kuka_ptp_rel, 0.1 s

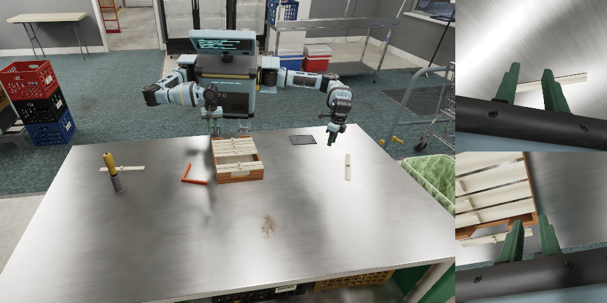R joints 118 24 -83 116 -89 96 -102, 405 -49 924, 2 1 -100, 26 -97 0, 22. L joints 111 85 -78 91 -90 93 -122, 438 577 907, 0 -1 -100, -79 61 0, 31. Torso joints 373. Base. Camera 1612 173 1681, -80 -9 -60, -11 99 0

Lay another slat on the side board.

R: PTP_REL {A1 -0.26, A2 3.94, A3 0.69, A4 1.92, A5 0.48, A6 0.27, A7 -2.00}
L: PTP_REL {A1 -0.54, A2 -0.93, A3 0.32, A4 -5.15, A5 -0.51, A6 -0.31, A7 0.45}
